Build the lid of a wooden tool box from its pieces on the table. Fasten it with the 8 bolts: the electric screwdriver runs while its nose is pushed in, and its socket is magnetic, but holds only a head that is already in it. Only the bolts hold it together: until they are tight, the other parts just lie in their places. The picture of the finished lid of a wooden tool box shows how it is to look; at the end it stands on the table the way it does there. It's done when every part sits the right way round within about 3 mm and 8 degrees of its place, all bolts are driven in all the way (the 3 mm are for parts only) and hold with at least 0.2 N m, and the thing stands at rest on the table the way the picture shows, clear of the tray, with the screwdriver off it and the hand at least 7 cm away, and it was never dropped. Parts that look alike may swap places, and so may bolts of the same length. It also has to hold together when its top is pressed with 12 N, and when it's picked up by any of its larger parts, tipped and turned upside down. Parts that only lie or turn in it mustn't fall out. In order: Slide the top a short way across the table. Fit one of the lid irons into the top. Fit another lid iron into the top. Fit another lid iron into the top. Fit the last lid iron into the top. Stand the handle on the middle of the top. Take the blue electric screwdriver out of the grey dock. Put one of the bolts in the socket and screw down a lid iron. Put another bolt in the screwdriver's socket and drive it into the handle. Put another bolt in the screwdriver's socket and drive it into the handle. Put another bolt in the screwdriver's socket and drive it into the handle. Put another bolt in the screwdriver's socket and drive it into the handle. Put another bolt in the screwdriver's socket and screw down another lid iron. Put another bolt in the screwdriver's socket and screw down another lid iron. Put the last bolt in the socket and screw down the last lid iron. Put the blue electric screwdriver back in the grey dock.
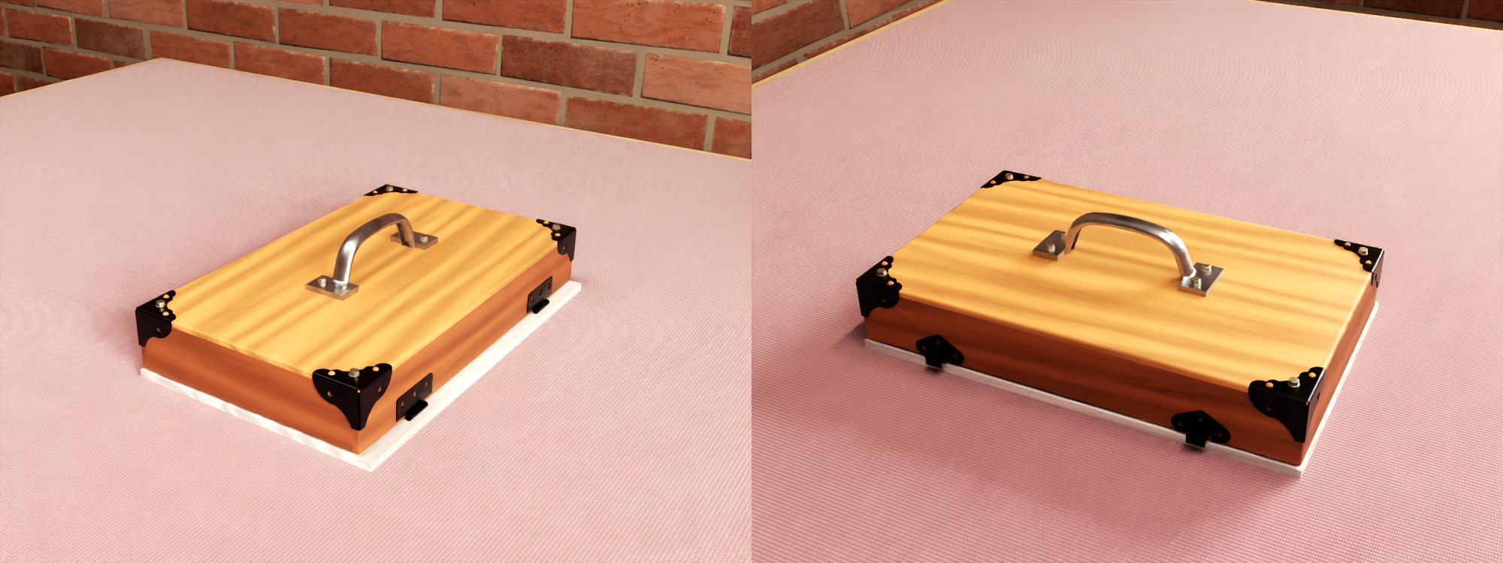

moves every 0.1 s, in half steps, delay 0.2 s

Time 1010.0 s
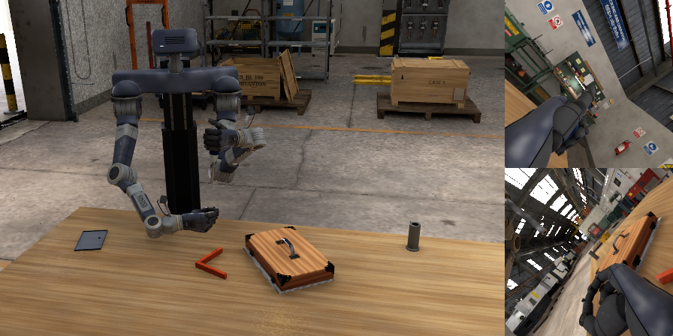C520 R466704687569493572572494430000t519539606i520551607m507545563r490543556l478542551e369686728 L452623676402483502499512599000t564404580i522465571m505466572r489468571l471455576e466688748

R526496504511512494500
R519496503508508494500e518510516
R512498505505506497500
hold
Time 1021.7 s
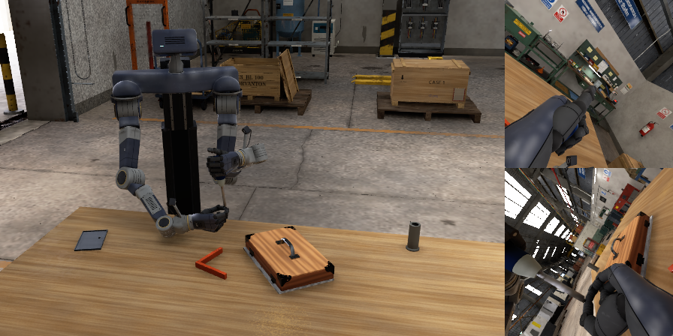C520 R474702688576481562563497422000t518539606i520551608m507545563r490543556l478542551e374690734 L452654686400505500500509600000t564404580i522465571m505466572r489468571l471455576e468698767

hold
L497498503
L496498502
hold
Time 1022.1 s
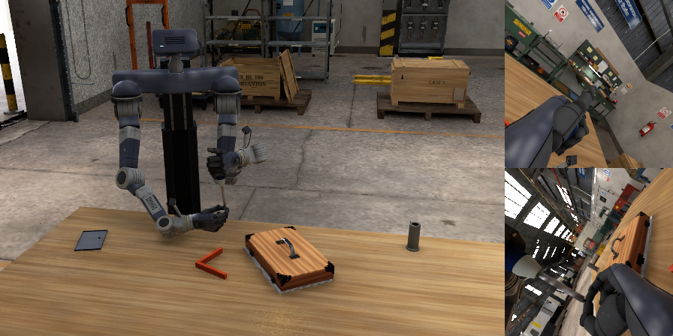C520 R474702688576481562563497422000t518539606i520551608m507545563r490543556l478542551e374690734 L452654686400505500500509600000t564404580i522465571m505466572r489468571l471455576e468699767

L497498500
L500498500
hold
hold
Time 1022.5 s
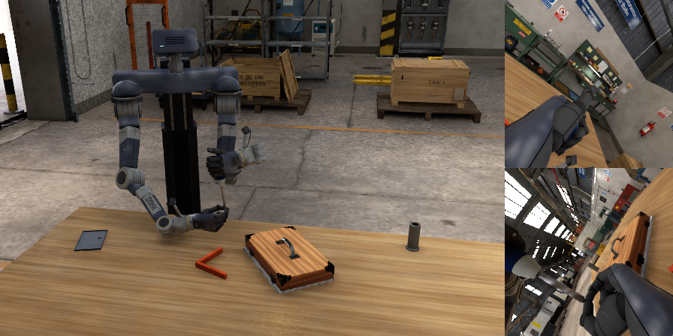C520 R474702688576481562563497422000t518539606i520551608m507545563r490543556l478542551e374690734 L451654686400505500500509600000t564404580i522465571m505466572r489468571l471455576e468699767

L502498504
hold
hold
L497498503
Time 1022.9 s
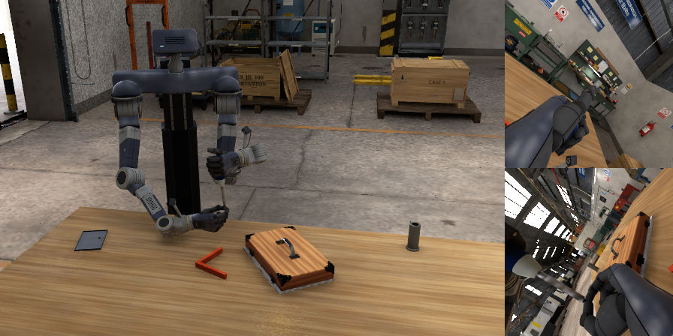C520 R474702688576481562563497422000t518539606i520551608m507545563r490543556l478542551e374690734 L452654686400505500500509600000t564404580i522465571m505466572r489468571l471455576e468699767

hold
hold
L499498501
hold
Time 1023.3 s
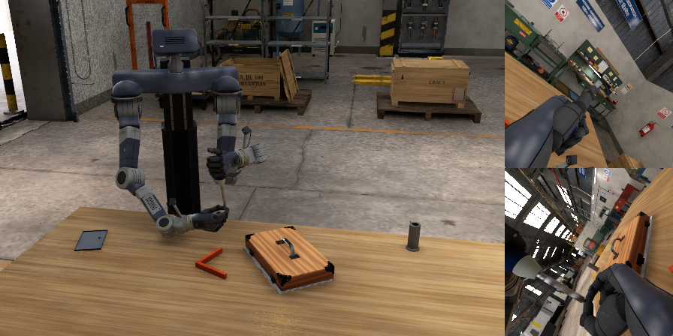C520 R474702688576481562563497422000t518539606i520551608m507545563r490543556l478542551e374690734 L451654686400505500500509600000t564404580i522465571m505466572r489468571l471455576e468699767

hold
hold
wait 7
L499492501e493494493
L499486501
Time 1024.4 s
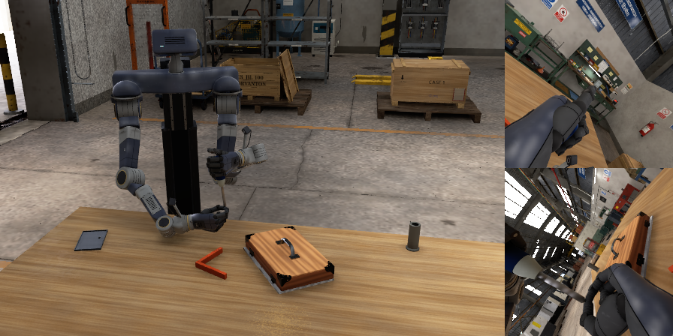C520 R474702688576481562563497422000t518539606i520551608m507545563r490543556l478542551e374690734 L452654686400505500500509600000t564404580i522465571m505466572r489468571l471455576e468699767

L497478503
L499476504
L500482503
R500500503 L499492501
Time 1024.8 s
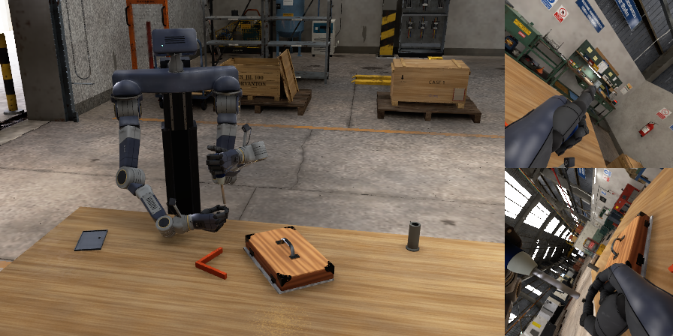C520 R474702688576481562563497422000t518539606i520551608m507545563r490543556l478542551e374690734 L452650686400505500500509600000t564404580i522465571m505466572r489468571l471455576e467697765

hold
hold
hold
hold
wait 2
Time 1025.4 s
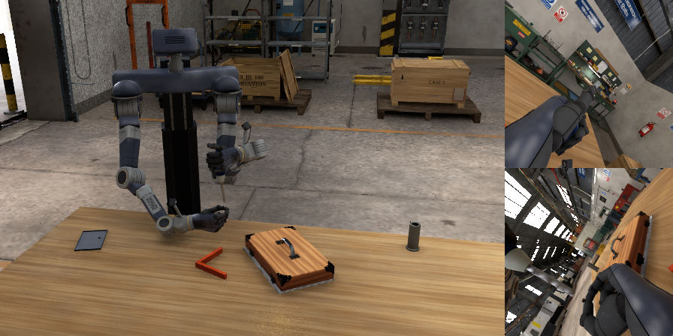C520 R474702688576481562563497422000t518539606i520551608m507545563r490543556l478542551e374690734 L451650686400505500500509600000t564404580i522465571m505466572r489468571l471455576e467697764

hold
R497498503
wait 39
L502502504499498501500
L507508507496494504500
L509510508495492503500
L509510508495492503500
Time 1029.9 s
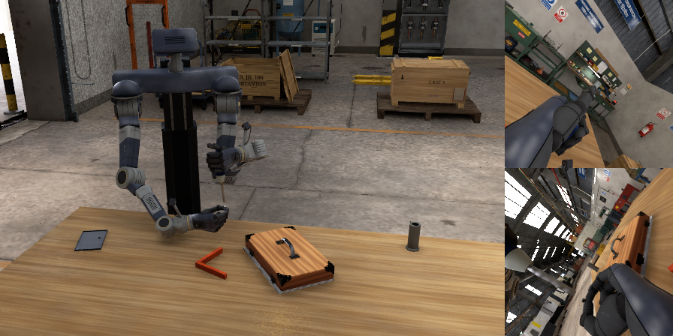C520 R474702688576481562563497422000t518539606i520551608m507545563r490543556l478542551e374690734 L452651686400504499499510600000t564404580i522465571m505466572r489468571l471455576e467698767

R500496503 L506506505497494503500
hold
R499498501
hold
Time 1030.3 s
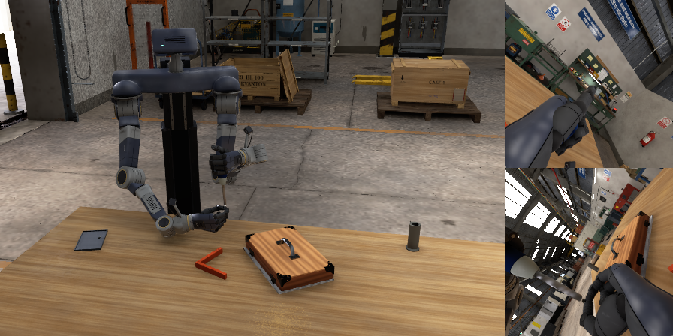C520 R474702688576481562563497422000t518539606i520551608m507545563r490543556l478542551e374690734 L454653687400500494494512599000t564404580i522465571m505466572r489468571l471455576e467699771

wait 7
L497498503
L497500503
L497502503
L497502503
L499500501
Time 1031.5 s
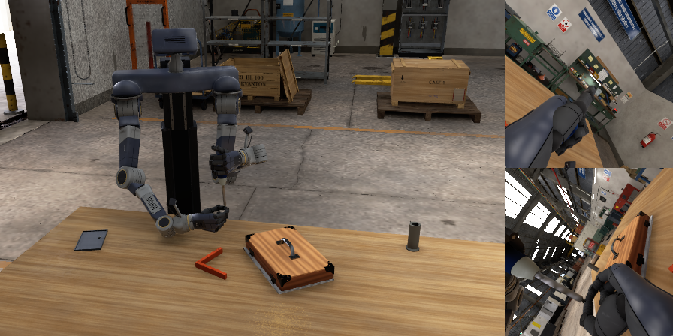C520 R474702688576481562563497422000t518539606i520551608m507545563r490543556l478542551e374690734 L454653687400501494494512599000t564404580i522465571m505466572r489468571l471455576e467699771

hold
hold
hold
hold
L499498504
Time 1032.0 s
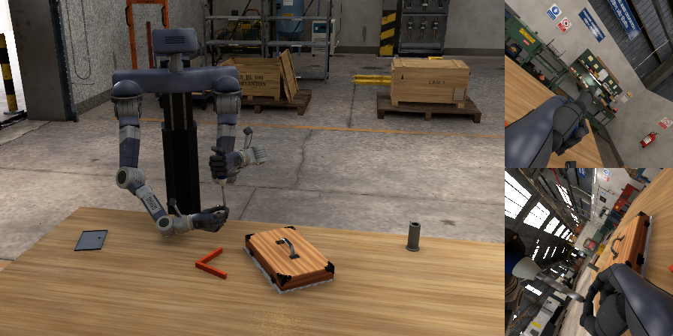C520 R474702688576481562563497422000t518539606i520551608m507545563r490543556l478542551e374690734 L453653687400501494494512599000t564404580i522465571m505466572r489468571l471455576e467699771

L499500504
hold
hold
hold
L496496502
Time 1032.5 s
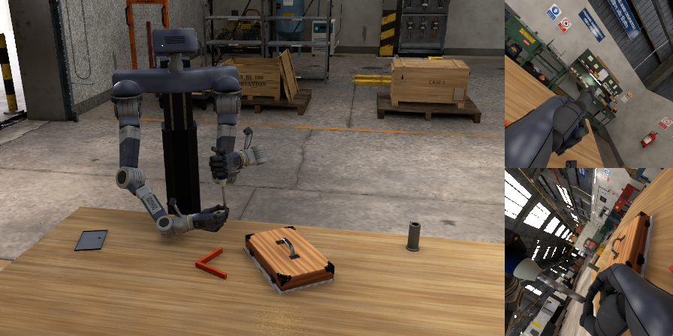C520 R474702688576481562563497422000t518539606i520551608m507545563r490543556l478542551e374690734 L454654687400501494494512599000t564404580i522465571m505466572r489468571l471455576e467700771

L497496500
hold
L500498503
L502498504
hold
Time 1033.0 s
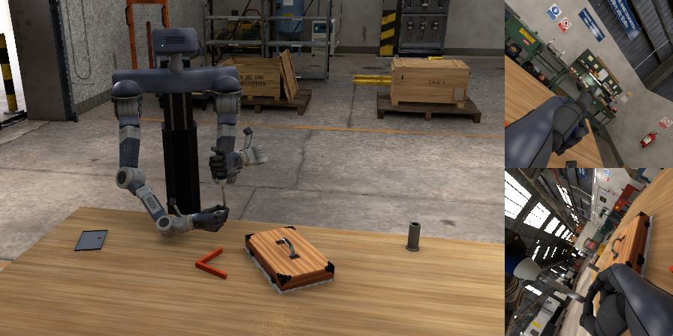C520 R474702688576481562563497422000t518539606i520551608m507545563r490543556l478542551e374690734 L453654687400501494494512599000t564404580i522465571m505466572r489468571l471455576e467699771

hold
L497498503
hold
hold
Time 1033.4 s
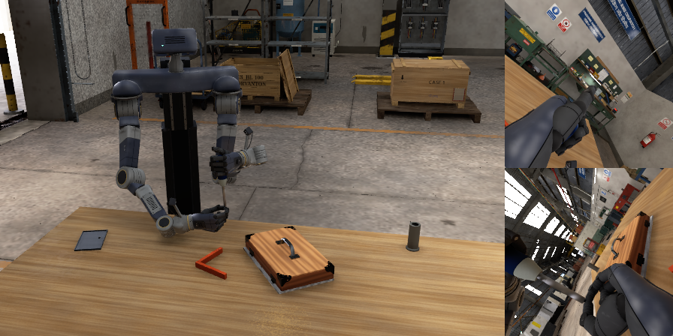C520 R474702688576481562563497422000t518539606i520551608m507545563r490543556l478542551e374690734 L454654687400500494494512599000t564404580i522465571m505466572r489468571l471455576e467700771

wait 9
L499500501
hold
L499498501
L499492504
L499484504
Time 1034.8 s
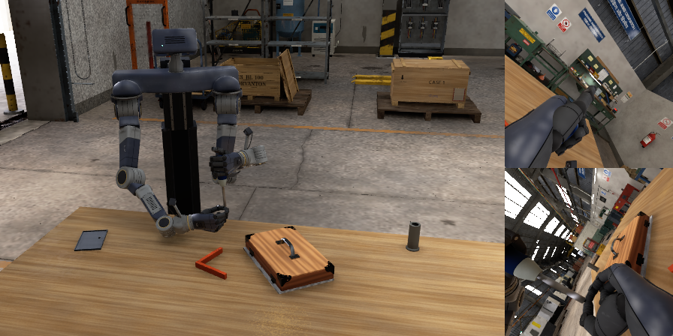C520 R474702688576481562563497422000t518539606i520551608m507545563r490543556l478542551e374690734 L454654687400501494494512599000t564404580i522465571m505466572r489468571l471455576e467700771

L497476503
L496474502
Rt499504498i500496498
Rr499500500
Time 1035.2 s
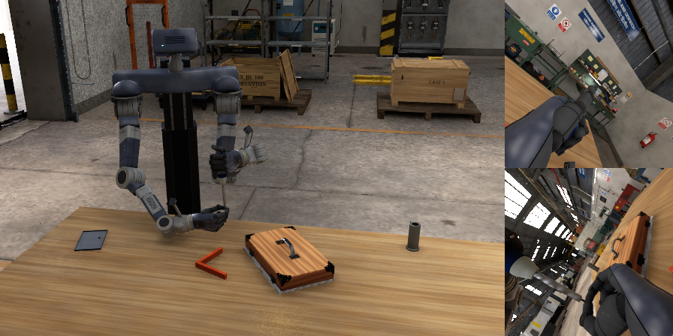C520 R474702688576481562563497422000t519540606i520550607m507545563r490543556l478542551e374690734 L453651687400500494494512599000t564404580i522465571m505466572r489468571l471455576e467699769

L500498503
Rt500505498
hold
hold
hold
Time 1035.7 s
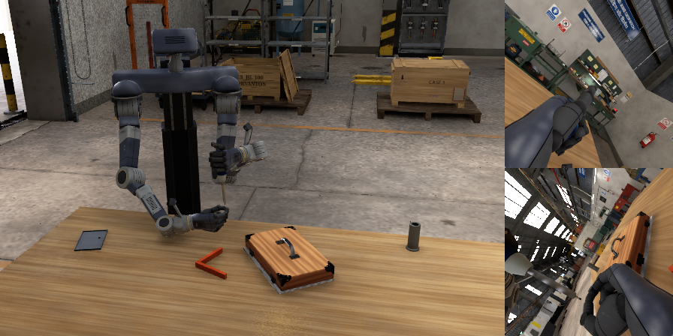C520 R474702688576481562563497422000t518540606i519550607m507545562r490543556l478542551e374690734 L454650687400500494494512599000t564404580i522465571m505466572r489468571l471455576e467699769

hold
hold
hold
hold
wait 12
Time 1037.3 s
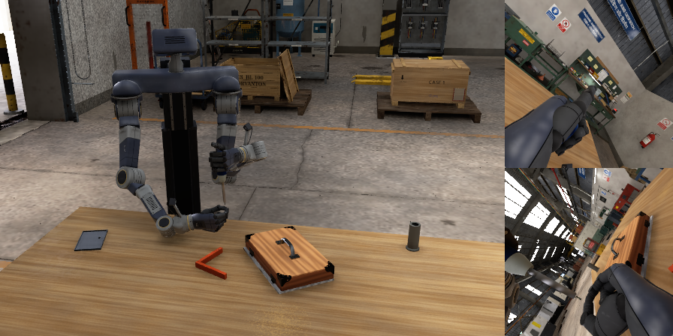C520 R474702688576481562563497422000t518540606i519550607m507545562r490543556l478542551e374690734 L453650687400500494494512599000t564404580i522465571m505466572r489468571l471455576e467699769

hold
hold
hold
hold
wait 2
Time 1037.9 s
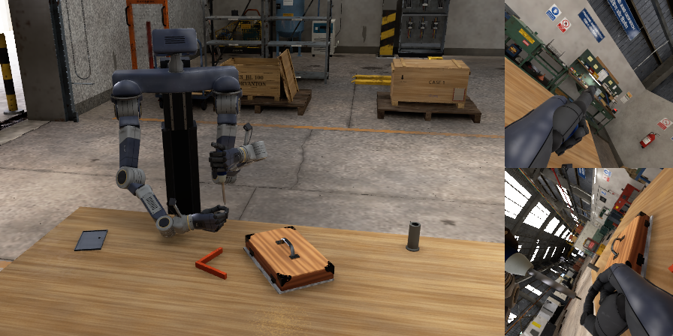C520 R474702688576481562563497422000t518540606i519550607m507545562r490543556l478542551e374690734 L453650687400500494494512599000t564404580i522465571m505466572r489468571l471455576e467699769

hold
hold
hold
hold
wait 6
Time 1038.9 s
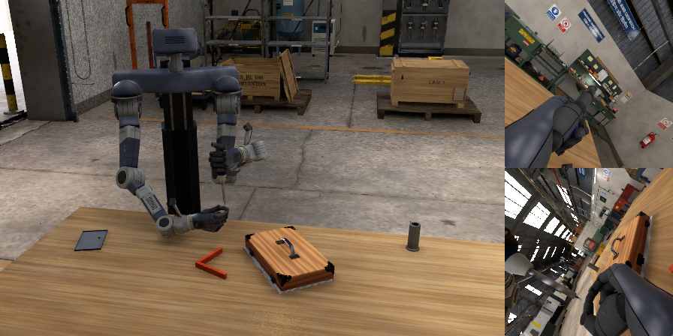C520 R474702688576481562563497422000t518540606i519550607m507545562r490543556l478542551e374690734 L453650687400500494494512599000t564404580i522465571m505466572r489468571l471455576e467699769

hold
hold
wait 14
R494500495501502501500 L500490500
R489502479502504507500 L504478496
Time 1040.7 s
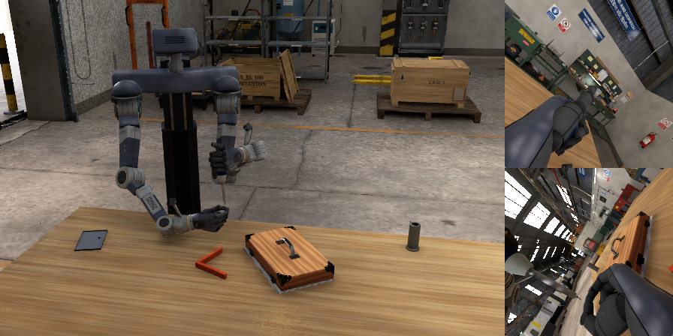C520 R474702688576481562563497422000t518540606i519550607m507545562r490543556l478542551e374690734 L453650687400500494494512599000t564404580i522465571m505466572r489468571l471455576e467699769

R485502463502506513500 L517482483500504500500
R482502451504510517500 L538500467500508500500
R477504442505512521500 L557516451500510503500
R474504434507512522500 L568522442500512503500
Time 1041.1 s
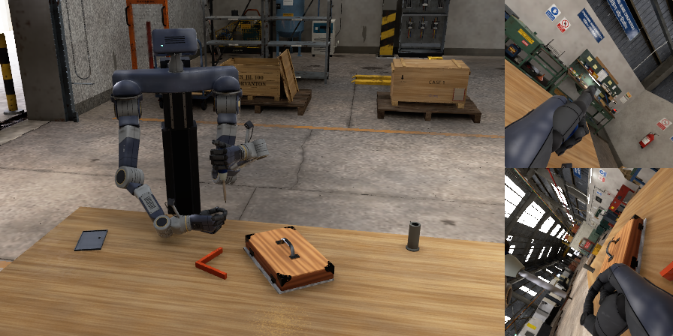C520 R472703682579485559560503420000t518540606i519550607m507545562r490543556l478542551e372688732 L456647684400500496496512599000t564404580i522465571m505466572r489468571l471455576e468696762

R473502431508512524500 L569524438500512503500
R476504433507512525500 L567524440500512503500
R477504439505512521500 L557526451500510503500
R477502447505510518500 L543530464500506500500
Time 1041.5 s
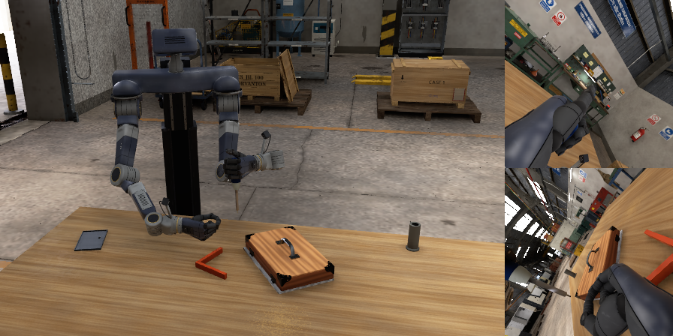C520 R467705666586496551551517416000t518540606i519550607m507545562r490543556l478542551e369683726 L471653671400496505504512599000t564404580i522465571m505466572r489468571l471455576e477686747

R482500457507508517500 L526536477500504500500
R484500464506508514500 L509540492
R487502472505506510500 L499538501
R490500478503504508500 L497530503500498497500
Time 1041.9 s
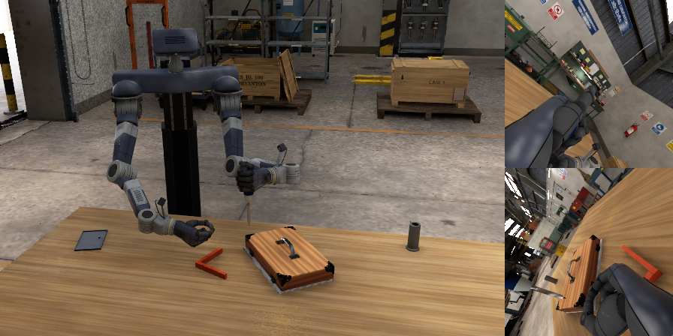C520 R463706654589506545542527413000t518540606i519550607m507545562r490543556l478542551e369678721 L480660664401494511510512599000t564404580i522465571m505466572r489468571l471455576e484681743

R494498486500504506500 L497518503
R496498496500502503500 L497508503
hold
hold
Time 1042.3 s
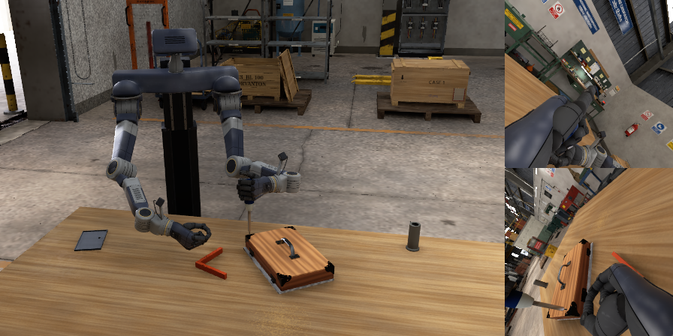C520 R461707649590510542537531413000t518540606i519550607m507545562r490543556l478542551e370676719 L480666664401494510509512599000t564404580i522465571m505466572r489468571l471455576e484682744

hold
hold
hold
hold
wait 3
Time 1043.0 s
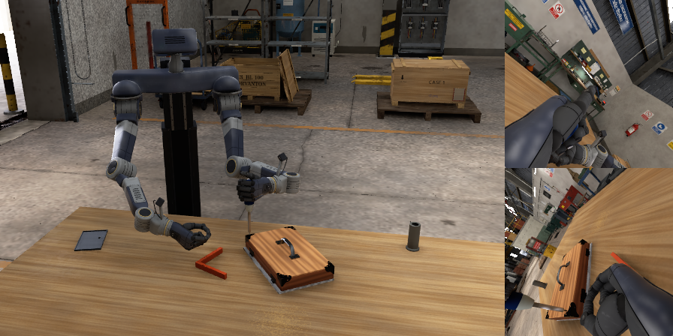C520 R461707649590510542537532413000t518540606i519550607m507545562r490543556l478542551e370675719 L480667664401494510509512599000t564404580i522465571m505466572r489468571l471455576e484683744

hold
hold
hold
hold
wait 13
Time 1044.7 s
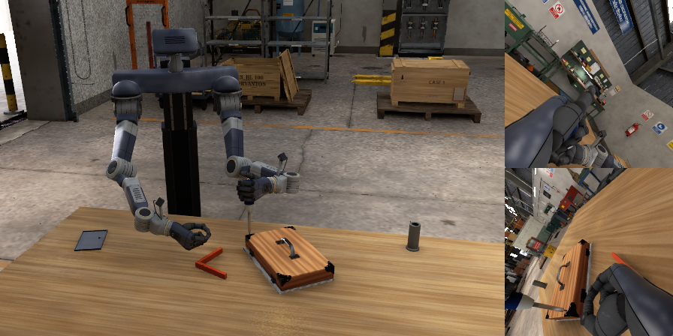C520 R461707649590510542537532413000t518540606i519550607m507545562r490543556l478542551e370675719 L480667664401494510509512599000t564404580i522465571m505466572r489468571l471455576e484683744

hold
hold
hold
hold
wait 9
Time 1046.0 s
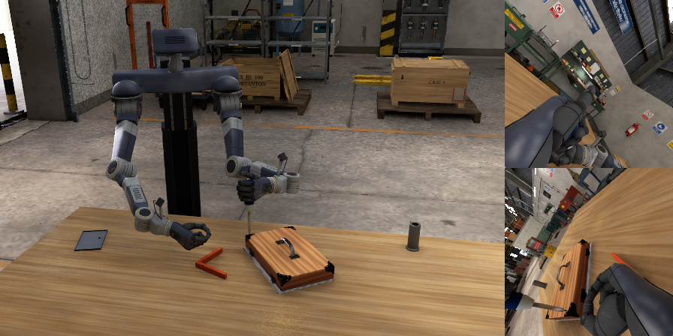C520 R461707649590510542537532413000t518540606i519550607m507545562r490543556l478542551e370675719 L480667664401494510509512599000t564404580i522465571m505466572r489468571l471455576e484683744

hold
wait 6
L500500503
L501502501
L500502503
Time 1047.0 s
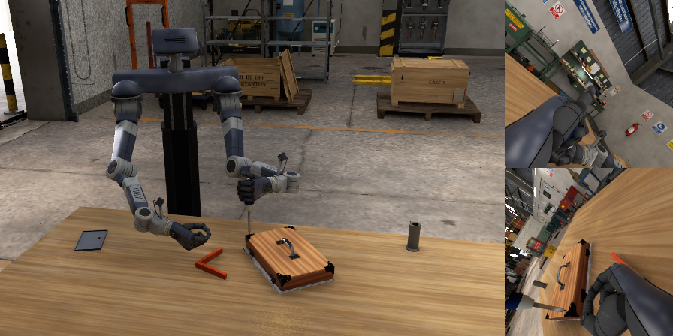C520 R461707649590510542537532413000t518540606i519550607m507545562r490543556l478542551e370675719 L480667664401494510509512599000t564404580i522465571m505466572r489468571l471455576e484682744

L497502503
L497502503
L499502501
L499502501
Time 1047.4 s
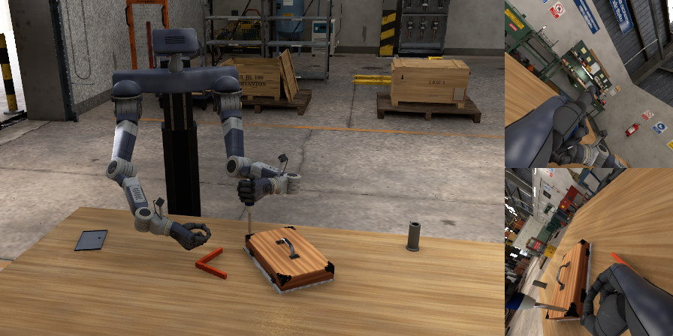C520 R461707649590510542537532413000t518540606i519550607m507545562r490543556l478542551e370675719 L480668664401494510509512599000t564404580i522465571m505466572r489468571l471455576e484683744

L497500503
L499500504
L499500504
hold
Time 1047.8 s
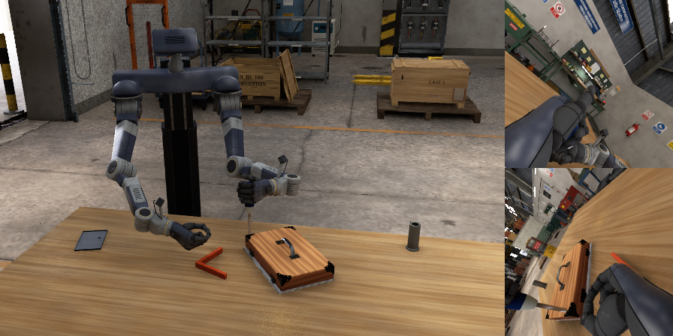C520 R461707649590510542537532413000t518540606i519550607m507545562r490543556l478542551e370675719 L480669664401494510509512599000t564404580i522465571m505466572r489468571l471455576e484683744

hold
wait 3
L499498501
L499502501
L499504501
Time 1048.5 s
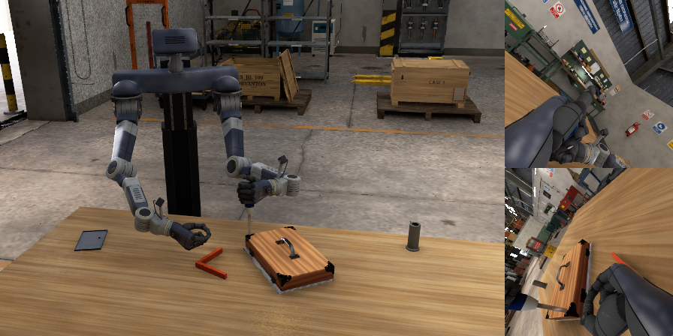C520 R461707649590510542537532413000t518540606i519550607m507545562r490543556l478542551e370675719 L480669664401494510509512599000t564404580i522465571m505466572r489468571l471455576e484683744

L497504503
L497504503r499498493
L499506501
hold
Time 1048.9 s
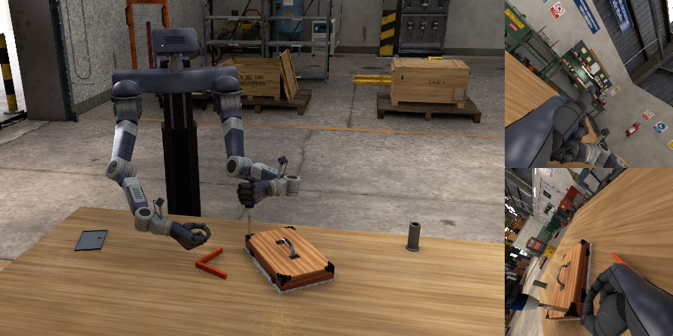C520 R461707650590510542537532413000t518540606i519550607m507545562r490543556l478542551e370675719 L480670664401494510509512599000t564404580i522465571m505466572r489468571l471455576e484683744

L500506503i500498494m500497492
L500508503
hold
hold
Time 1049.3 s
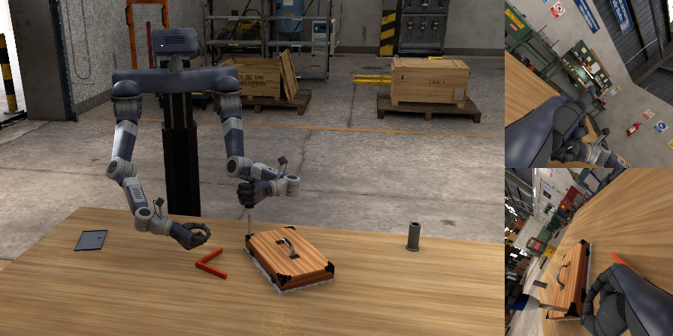C520 R461707650590510542537532413000t518540606i519550607m507545562r490543556l478542551e370675719 L480670664401495510509512599000t564404580i522465571m505466572r489468571l471455576e484683744

Li500498494
L500508500
hold
hold
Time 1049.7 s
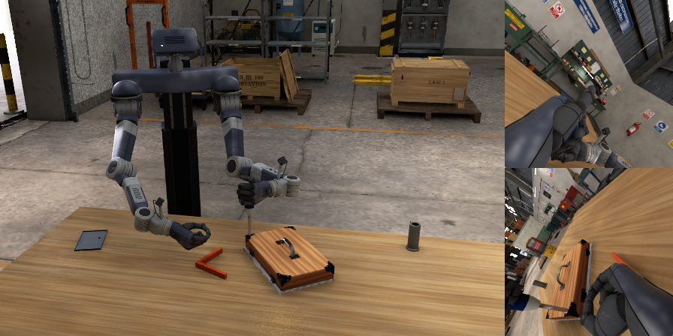C520 R461707650590510542537532413000t518540606i519550607m507545562r490543556l478542551e370675719 L480671664401495510509512599000t564404580i522465571m505466572r489468571l471455576e485683744

L500506503
hold
hold
L500508503
